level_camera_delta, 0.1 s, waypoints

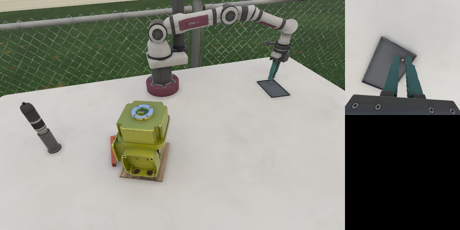R 497 525 889, 0 100 1, 84 0 55, 12. Camera 561, -2 65 76, 100 4 0

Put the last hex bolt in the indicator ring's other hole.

R500509499500500501500
